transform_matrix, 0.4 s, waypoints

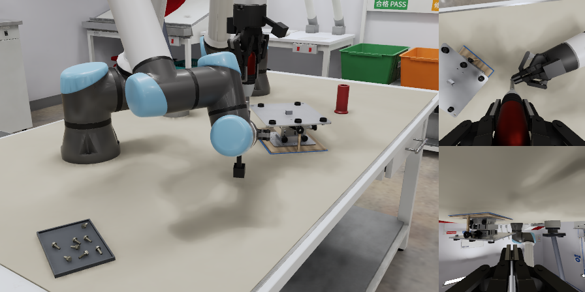R 432 -258 83, -40 87 -29, -91 -41 1, 3. L 424 -238 231, 0 1 -100, -9 -100 -1, 38. Camera 962 -1166 433, -52 78 -34, 83 56 0
right matrix: 0.115 -0.910 -0.398 0.432 -0.265 -0.415 0.871 -0.258 -0.957 0.005 -0.289 0.083; gripper: 0.003
left matrix: 0.996 -0.089 -0.004 0.424 -0.089 -0.996 0.009 -0.238 -0.005 -0.009 -1.000 0.231; gripper: 0.038

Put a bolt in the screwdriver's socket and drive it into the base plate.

right matrix: 0.114 -0.911 -0.396 0.432 -0.267 -0.412 0.871 -0.259 -0.957 0.006 -0.290 0.083
left matrix: 0.972 -0.234 -0.004 0.424 -0.234 -0.972 0.009 -0.238 -0.006 -0.008 -1.000 0.231; gripper: 0.028
